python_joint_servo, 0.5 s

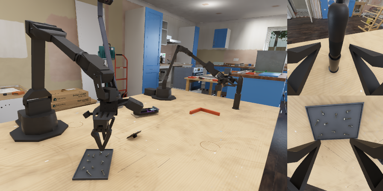R joints 9 12 103 0 65 -37, 447 -412 76, 0 -1 -100, -72 70 -1, 62. L joints -33 17 107 92 50 62, 570 617 164, 88 -33 -33, -35 -94 0, 60. Camera 836 -689 337, -64 74 -23, 75 66 4
right.servo_j([0.152, 0.209, 1.806, -0.008, 1.127, -0.644])
right.gripper.move(0.062)
left.servo_j([-0.577, 0.295, 1.862, 1.611, 0.865, 1.079])
left.gripper.move(0.060)

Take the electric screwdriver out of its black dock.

left.servo_j([-0.537, 0.340, 1.820, 1.637, 0.832, 1.073])
